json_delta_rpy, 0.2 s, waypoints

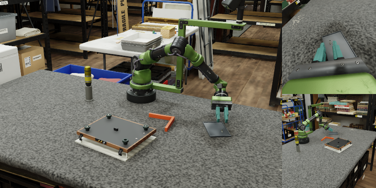R 160 504 45, 84 29 -46, 33 -94 0, 26. Camera 1615 794 731, -84 -41 -36, -44 90 1

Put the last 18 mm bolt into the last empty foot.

{"arm": {"position": {"x": 0.4, "y": -0.1, "z": 0.1}, "rotation": {"roll": 0.3, "pitch": -0.2, "yaw": -0.1}}}
